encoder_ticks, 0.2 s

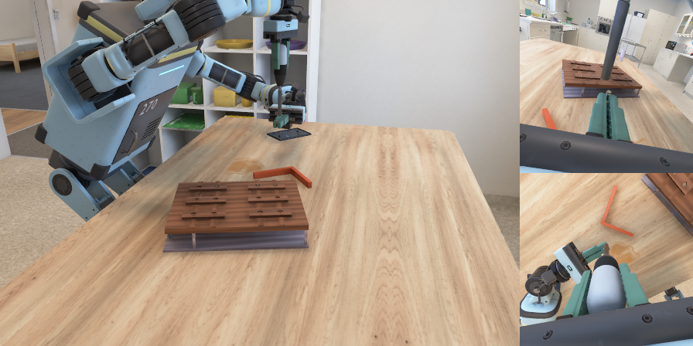R joints 149 3 -91 70 -64 100 -91, 503 30 1091, 0 0 -100, -34 -94 0, 36. L joints 82 43 -63 98 -35 47 -83, 494 41 909, -9 -99 -7, -100 8 0, 2. Torso joints 349. Base. Camera 779 -1251 1286, -24 89 -38, 97 25 -1
3738,2084,1017,2846,1317,3186,1013,36,2983,2537,1331,3164,1651,2586,1101,2,349,0,0,2048

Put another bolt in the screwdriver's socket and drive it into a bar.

3737,2087,1018,2858,1318,3182,1021,1,2983,2537,1331,3165,1651,2586,1101,5,349,0,0,2048
